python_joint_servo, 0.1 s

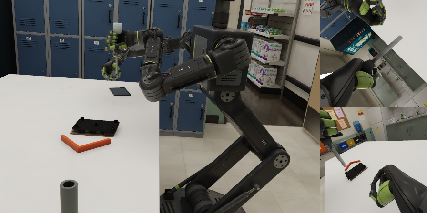R joints 38 73 -48 102 130 -44 -1, 442 -232 135, -23 77 -60, 95 30 1, 0, tips 18 40 106, 19 53 107, 7 45 64, -10 43 57, -22 42 52. L joints 63 -5 -65 111 -13 -95 -39, 498 -91 323, 92 40 -6, -38 91 16, 0, tips 35 -64 103, 20 -37 69, 5 -36 69, -9 -31 65, -22 -29 64. Torso joints 350. Base. Camera 553 1269 507, -22 -92 -31, -98 21 7
right.servo_j([0.664, 1.280, -0.835, 1.777, 2.264, -0.770, -0.025])
right.gripper.move(0.000)
right.move_thumb(0.018, 0.040, 0.106)
right.move_index(0.019, 0.053, 0.107)
right.move_middle(0.007, 0.045, 0.064)
right.move_ring(-0.010, 0.043, 0.057)
right.move_little(-0.022, 0.042, 0.052)
left.servo_j([1.094, -0.093, -1.128, 1.941, -0.220, -1.661, -0.673])
left.gripper.move(0.000)
left.move_thumb(0.035, -0.064, 0.103)
left.move_index(0.020, -0.037, 0.069)
left.move_middle(0.005, -0.036, 0.069)
left.move_ring(-0.009, -0.031, 0.065)
left.move_little(-0.022, -0.029, 0.064)
torso.move(0.350)
base.move(0.000, 0.000, 0.000)

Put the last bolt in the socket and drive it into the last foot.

right.servo_j([0.620, 1.241, -0.811, 1.759, 2.357, -0.766, -0.054])
right.move_thumb(0.018, 0.043, 0.105)
right.move_index(0.020, 0.049, 0.104)
right.move_middle(0.007, 0.045, 0.065)
right.move_ring(-0.010, 0.042, 0.058)
right.move_little(-0.021, 0.041, 0.052)
left.servo_j([1.094, -0.095, -1.123, 1.940, -0.215, -1.664, -0.674])
left.move_thumb(0.035, -0.064, 0.102)
left.move_index(0.021, -0.044, 0.058)
left.move_middle(0.005, -0.045, 0.057)
left.move_ring(-0.010, -0.043, 0.051)
left.move_little(-0.023, -0.041, 0.048)
